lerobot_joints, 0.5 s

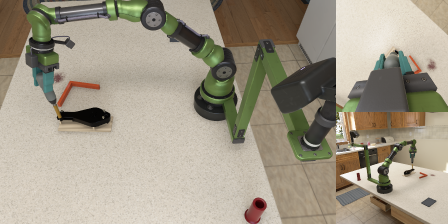R joints 1 44 7 49 -16 87 -72, 594 71 229, 23 25 -94, 74 -67 0, 38. Camera 249 765 891, -5 -64 -77, -100 8 0
{"j1.pos": 1.4, "j2.pos": 43.8, "j3.pos": 6.9, "j4.pos": 49.0, "j5.pos": -16.0, "j6.pos": 87.4, "j7.pos": -71.9, "grip.pos": 40}

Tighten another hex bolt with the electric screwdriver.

{"j1.pos": 4.1, "j2.pos": 33.5, "j3.pos": 7.6, "j4.pos": 62.3, "j5.pos": -13.6, "j6.pos": 83.8, "j7.pos": -72.5, "grip.pos": 30}
